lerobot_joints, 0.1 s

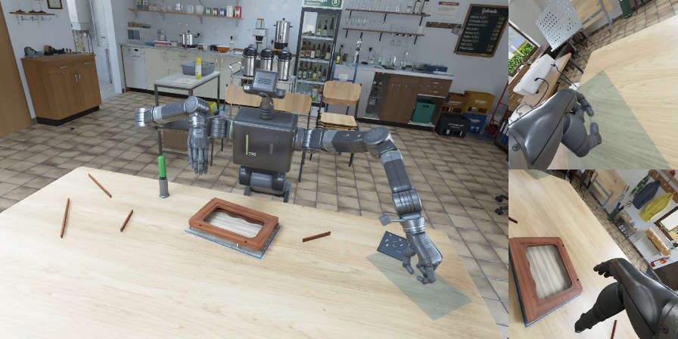R joints 113 61 -67 131 -89 86 -132, 400 -173 252, 0 0 -100, 91 42 0, 96, tips 15 -12 123, 21 106 124, 4 106 125, -13 107 122, -28 104 102. L joints -47 130 30 58 98 -43 46, 644 579 125, 3 2 -100, -79 -62 -4, 5, tips 17 -33 106, 18 -62 108, 6 -45 63, -10 -43 56, -22 -42 51. Torso joints 174. Base. Camera 1396 213 779, -88 -16 -45, -22 97 7
{"right_j1.pos": 113.3, "right_j2.pos": 60.8, "right_j3.pos": -66.8, "right_j4.pos": 131.1, "right_j5.pos": -89.3, "right_j6.pos": 86.4, "right_j7.pos": -132.1, "right_grip.pos": 100, "right_thumb_x.pos": 15.0, "right_thumb_y.pos": -12.0, "right_thumb_z.pos": 123.1, "right_index_x.pos": 21.1, "right_index_y.pos": 105.7, "right_index_z.pos": 124.2, "right_middle_x.pos": 4.0, "right_middle_y.pos": 106.2, "right_middle_z.pos": 125.3, "right_ring_x.pos": -12.5, "right_ring_y.pos": 106.7, "right_ring_z.pos": 121.6, "right_little_x.pos": -28.2, "right_little_y.pos": 104.4, "right_little_z.pos": 102.2, "left_j1.pos": -47.3, "left_j2.pos": 130.3, "left_j3.pos": 29.6, "left_j4.pos": 58.5, "left_j5.pos": 98.2, "left_j6.pos": -42.6, "left_j7.pos": 46.2, "left_grip.pos": 5, "left_thumb_x.pos": 16.8, "left_thumb_y.pos": -32.9, "left_thumb_z.pos": 106.4, "left_index_x.pos": 17.9, "left_index_y.pos": -61.5, "left_index_z.pos": 107.7, "left_middle_x.pos": 6.1, "left_middle_y.pos": -44.6, "left_middle_z.pos": 63.0, "left_ring_x.pos": -10.0, "left_ring_y.pos": -43.2, "left_ring_z.pos": 55.9, "left_little_x.pos": -21.8, "left_little_y.pos": -41.7, "left_little_z.pos": 51.1, "t1.pos": 174.4, "forward.pos": 0.0, "left.pos": 0.0, "turn_left.pos": 0.0}

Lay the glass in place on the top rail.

{"right_j1.pos": 113.3, "right_j2.pos": 60.8, "right_j3.pos": -66.8, "right_j4.pos": 131.2, "right_j5.pos": -89.3, "right_j6.pos": 86.4, "right_j7.pos": -132.1, "right_grip.pos": 100, "right_thumb_x.pos": 14.9, "right_thumb_y.pos": -11.9, "right_thumb_z.pos": 123.1, "right_index_x.pos": 21.1, "right_index_y.pos": 105.6, "right_index_z.pos": 124.3, "right_middle_x.pos": 3.9, "right_middle_y.pos": 106.2, "right_middle_z.pos": 125.3, "right_ring_x.pos": -12.6, "right_ring_y.pos": 106.7, "right_ring_z.pos": 121.6, "right_little_x.pos": -28.2, "right_little_y.pos": 104.3, "right_little_z.pos": 102.2, "left_j1.pos": -44.6, "left_j2.pos": 130.6, "left_j3.pos": 30.8, "left_j4.pos": 57.0, "left_j5.pos": 99.8, "left_j6.pos": -46.4, "left_j7.pos": 43.0, "left_grip.pos": 0, "left_thumb_x.pos": 17.2, "left_thumb_y.pos": -43.1, "left_thumb_z.pos": 102.0, "left_index_x.pos": 20.0, "left_index_y.pos": -50.8, "left_index_z.pos": 101.5, "left_middle_x.pos": 6.1, "left_middle_y.pos": -44.4, "left_middle_z.pos": 63.0, "left_ring_x.pos": -10.4, "left_ring_y.pos": -42.8, "left_ring_z.pos": 55.8, "left_little_x.pos": -21.1, "left_little_y.pos": -40.9, "left_little_z.pos": 51.8, "t1.pos": 174.4, "forward.pos": 0.0, "left.pos": -0.1, "turn_left.pos": 0.0}
